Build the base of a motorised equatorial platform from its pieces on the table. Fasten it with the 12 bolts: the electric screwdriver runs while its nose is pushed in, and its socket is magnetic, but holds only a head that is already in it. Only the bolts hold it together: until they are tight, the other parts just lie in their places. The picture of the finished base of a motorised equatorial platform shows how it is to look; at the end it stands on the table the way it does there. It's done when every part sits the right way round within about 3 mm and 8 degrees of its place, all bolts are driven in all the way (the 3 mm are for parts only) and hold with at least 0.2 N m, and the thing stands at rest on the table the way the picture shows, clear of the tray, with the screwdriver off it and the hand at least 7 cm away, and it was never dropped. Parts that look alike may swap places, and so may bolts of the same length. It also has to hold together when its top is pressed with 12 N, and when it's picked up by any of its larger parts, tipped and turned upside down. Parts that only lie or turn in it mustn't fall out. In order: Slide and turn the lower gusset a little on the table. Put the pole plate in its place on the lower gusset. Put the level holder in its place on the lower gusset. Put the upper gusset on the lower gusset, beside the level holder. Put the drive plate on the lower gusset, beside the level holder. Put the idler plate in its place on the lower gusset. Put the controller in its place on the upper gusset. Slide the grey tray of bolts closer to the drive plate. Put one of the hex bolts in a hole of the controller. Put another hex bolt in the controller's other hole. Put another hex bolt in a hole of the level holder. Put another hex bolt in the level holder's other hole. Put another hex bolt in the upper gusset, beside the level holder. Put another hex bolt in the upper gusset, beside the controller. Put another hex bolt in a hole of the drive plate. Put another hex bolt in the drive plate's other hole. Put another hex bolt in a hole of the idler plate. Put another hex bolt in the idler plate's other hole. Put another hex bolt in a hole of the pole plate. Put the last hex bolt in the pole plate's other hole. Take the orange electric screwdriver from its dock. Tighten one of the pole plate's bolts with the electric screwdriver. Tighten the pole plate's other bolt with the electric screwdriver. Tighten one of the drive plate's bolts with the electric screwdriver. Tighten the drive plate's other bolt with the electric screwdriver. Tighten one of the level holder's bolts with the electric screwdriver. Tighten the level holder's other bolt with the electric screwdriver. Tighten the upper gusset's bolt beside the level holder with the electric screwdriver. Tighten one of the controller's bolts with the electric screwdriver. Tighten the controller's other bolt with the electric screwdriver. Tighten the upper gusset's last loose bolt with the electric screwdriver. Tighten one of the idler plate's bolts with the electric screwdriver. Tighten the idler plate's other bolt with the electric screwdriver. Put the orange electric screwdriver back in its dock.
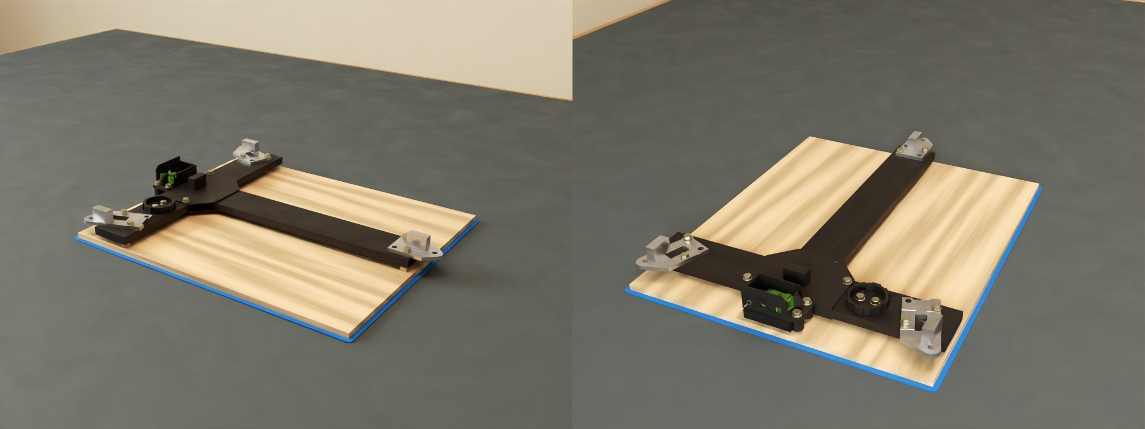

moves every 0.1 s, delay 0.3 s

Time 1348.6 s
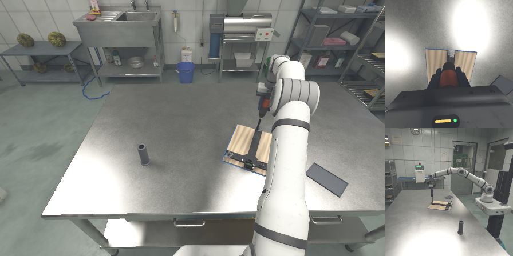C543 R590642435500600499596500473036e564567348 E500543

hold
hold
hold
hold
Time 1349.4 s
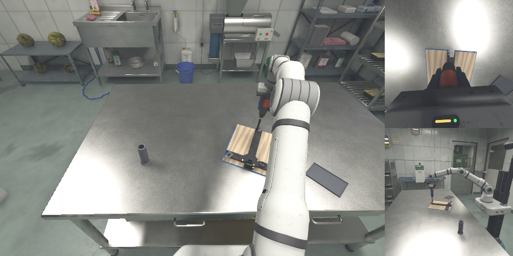C543 R590642435500600499596500473036e564567348 E500543

hold
R500501500
R500499500
R500494500
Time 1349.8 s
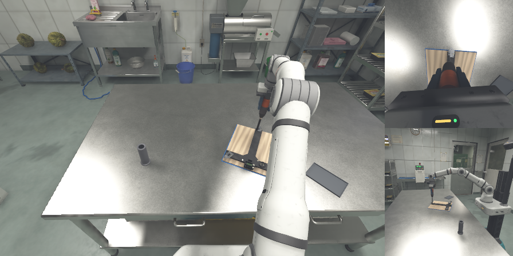C543 R590642435500600499596500473036e564567348 E500543

R500490500
R501484500
R503482500
R509486503
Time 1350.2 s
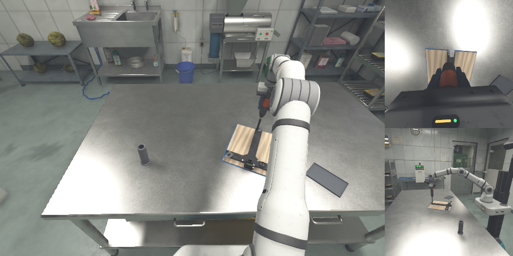C543 R590640435499600498596500473036e563566347 E500543

R514490504
R513494504
R510496503
R505498501
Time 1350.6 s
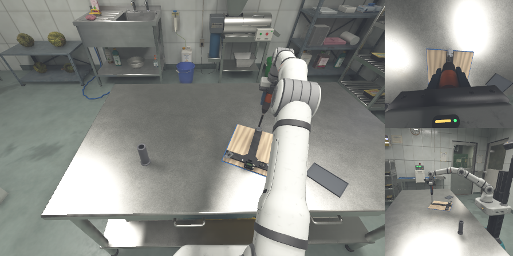C543 R593635436499600499596500473036e564567347 E500543

R502499500
hold
hold
hold
